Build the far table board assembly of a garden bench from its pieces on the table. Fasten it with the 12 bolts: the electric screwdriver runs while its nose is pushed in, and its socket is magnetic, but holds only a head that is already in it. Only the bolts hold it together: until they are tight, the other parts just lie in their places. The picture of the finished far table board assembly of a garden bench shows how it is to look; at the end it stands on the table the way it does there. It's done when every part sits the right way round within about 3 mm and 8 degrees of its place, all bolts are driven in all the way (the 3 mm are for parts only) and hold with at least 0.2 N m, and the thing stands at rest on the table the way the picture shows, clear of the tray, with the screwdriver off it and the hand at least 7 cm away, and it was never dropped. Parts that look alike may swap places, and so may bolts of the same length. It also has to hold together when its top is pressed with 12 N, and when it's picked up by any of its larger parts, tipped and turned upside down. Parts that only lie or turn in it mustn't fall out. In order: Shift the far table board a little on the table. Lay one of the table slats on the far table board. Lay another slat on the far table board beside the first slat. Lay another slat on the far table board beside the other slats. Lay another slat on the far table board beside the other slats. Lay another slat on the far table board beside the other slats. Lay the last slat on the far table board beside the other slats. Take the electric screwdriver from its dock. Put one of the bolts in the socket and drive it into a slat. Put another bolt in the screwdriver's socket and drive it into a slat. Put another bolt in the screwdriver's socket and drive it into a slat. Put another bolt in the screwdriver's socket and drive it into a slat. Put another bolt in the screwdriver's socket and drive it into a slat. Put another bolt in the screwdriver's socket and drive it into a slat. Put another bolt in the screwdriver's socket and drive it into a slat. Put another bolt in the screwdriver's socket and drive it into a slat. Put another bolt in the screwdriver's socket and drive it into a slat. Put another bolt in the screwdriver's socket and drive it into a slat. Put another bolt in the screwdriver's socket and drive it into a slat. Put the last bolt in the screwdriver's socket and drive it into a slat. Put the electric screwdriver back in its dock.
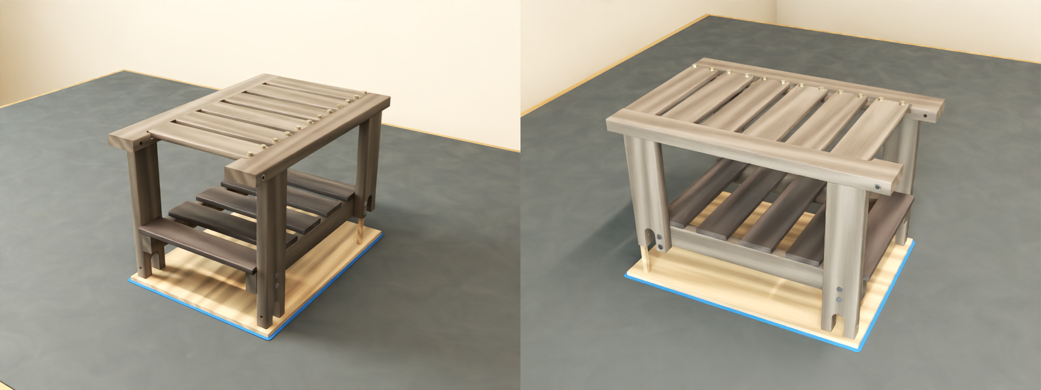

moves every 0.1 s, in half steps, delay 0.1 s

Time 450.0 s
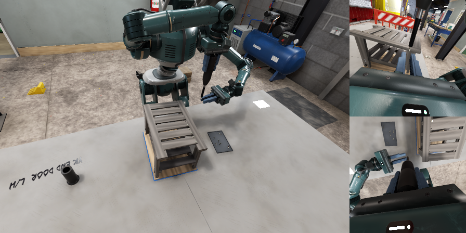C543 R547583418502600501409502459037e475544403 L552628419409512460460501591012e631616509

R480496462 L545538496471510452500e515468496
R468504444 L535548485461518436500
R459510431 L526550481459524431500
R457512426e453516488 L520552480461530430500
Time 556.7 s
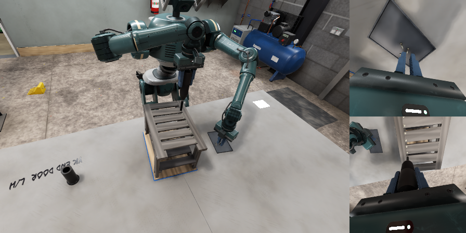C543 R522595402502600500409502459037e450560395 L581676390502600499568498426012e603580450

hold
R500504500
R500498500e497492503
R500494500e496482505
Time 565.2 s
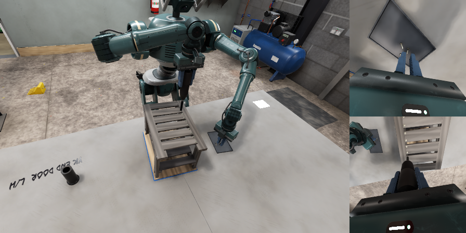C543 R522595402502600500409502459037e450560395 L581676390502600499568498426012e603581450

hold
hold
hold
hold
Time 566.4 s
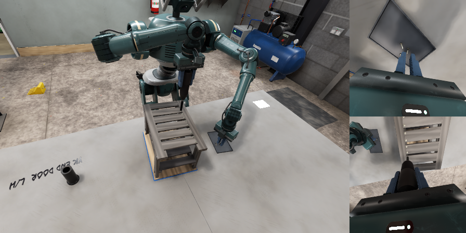C543 R522595402502600500409502459037e450560395 L581676390502600499568498426012e603581450

hold
hold
hold
hold
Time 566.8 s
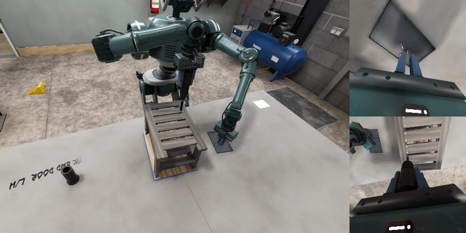C543 R522595402502600500409502459037e450560395 L581676390502600499568498426012e603581450

hold
hold
R500506500
R499500502e497492503
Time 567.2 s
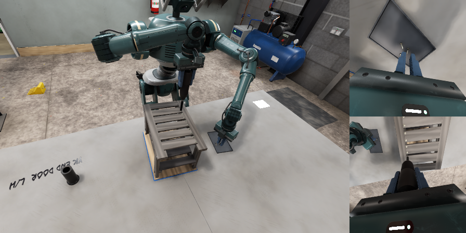C543 R522595402502600500409502459037e450560395 L581676390502600499568498426012e603581450

R499494502
R500490500e496482505
R500490500
R500490500
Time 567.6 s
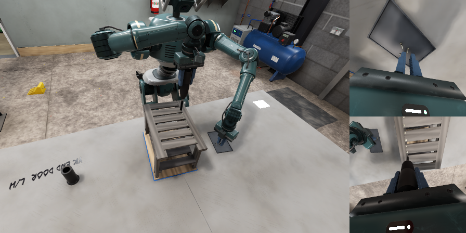C543 R522593402502600501409502459037e449558396 L581676390502600499568498426012e603580450

hold
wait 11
R500498500
R500500500
R499504502
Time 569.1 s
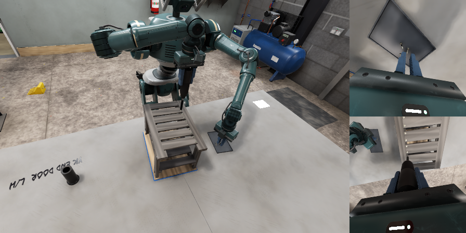C543 R522593402502600501409502459037e449557396 L581676390502600499568498426012e603580450

R498508504
R499510502
R501510503
hold
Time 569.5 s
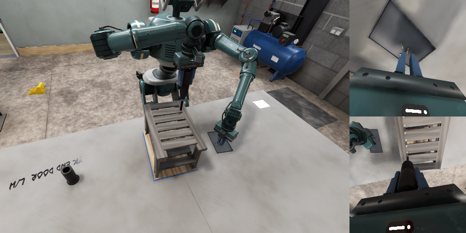C543 R522594402502600500409502459037e449558396 L581676390502600499568498426012e603580450

R500508500
hold
hold
hold
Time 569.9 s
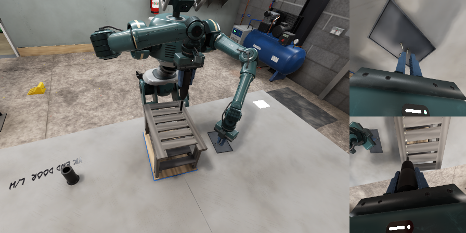C543 R522595402502600500409502459037e449558396 L581676390502600499568498426012e603580450

hold
Re506524492
R499508502
hold
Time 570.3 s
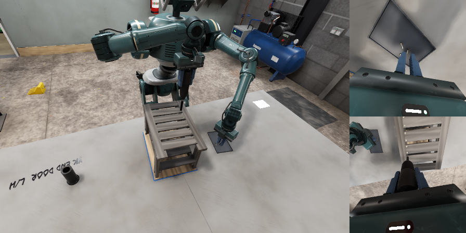C543 R522595402502600500409502459037e449560395 L581676390502600499568498426012e603580450

hold
hold
R500508500
hold
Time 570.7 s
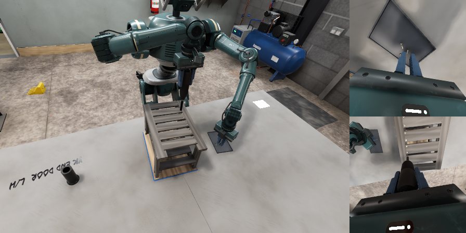C543 R522595403502600500409502459037e449560395 L581676390502600499568498426012e603580450

hold
hold
hold
hold
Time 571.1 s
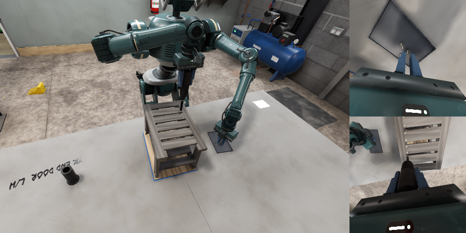C543 R522595402502600500409502459037e449561395 L581676390502600499568498426012e603580450

hold
hold
hold
hold
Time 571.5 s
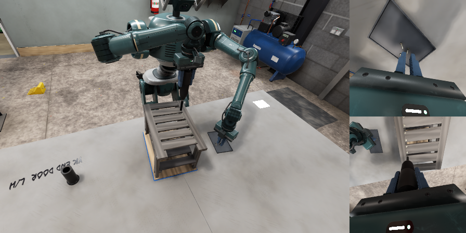C543 R522595402502600500409502459037e449561395 L581676390502600499568498426012e603580450

hold
hold
hold
hold
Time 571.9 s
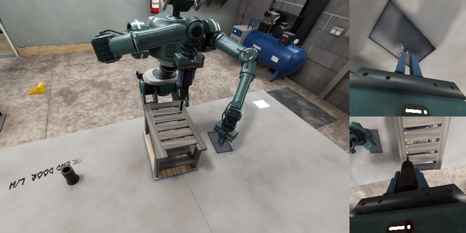C543 R522595402502600500409502459037e449561395 L581676390502600499568498426012e603580450

hold
hold
hold
hold
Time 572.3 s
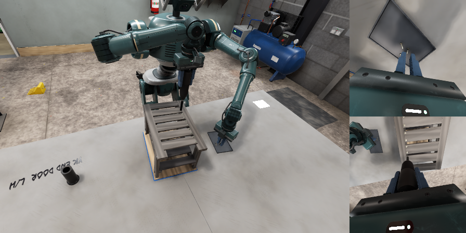C543 R522595402502600500409502459037e449561395 L581676390502600499568498426012e603580450

hold
hold
hold
hold
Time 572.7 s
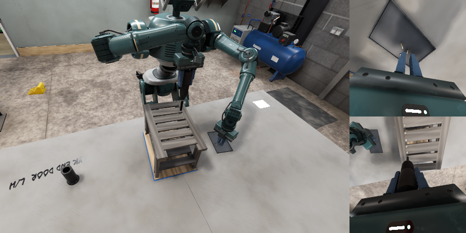C543 R522595402502600500409502459037e449561395 L581676390502600499568498426012e603580450

hold
hold
hold
hold
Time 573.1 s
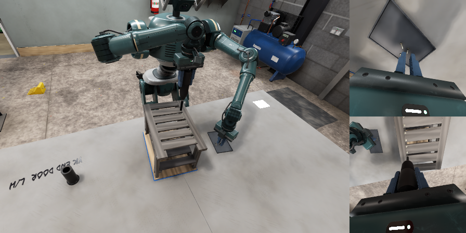C543 R522595402502600500409502459037e449561395 L581676390502600499568498426012e603580450

hold
hold
hold
hold
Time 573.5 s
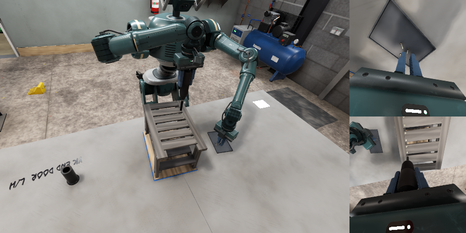C543 R522595402502600500409502459037e449561395 L581676390502600499568498426012e603580450

hold
hold
hold
R502502501
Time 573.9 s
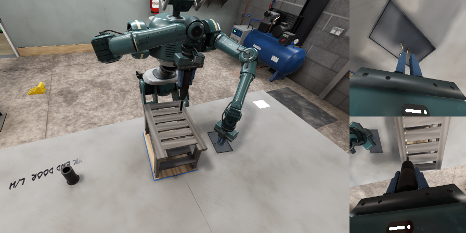C543 R522595402502600500409502459037e449561395 L581676390502600499568498426012e603580450

R501496503e498488504
R501492503
R502490501e497482507
R500488500
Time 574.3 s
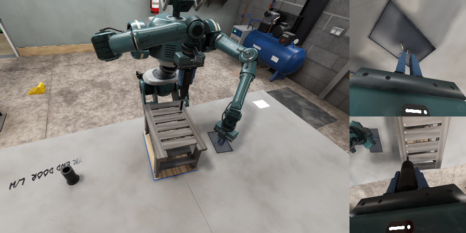C543 R522594403501600501409502459037e450559395 L581676390502600499568498426012e603580450

hold
hold
hold
hold
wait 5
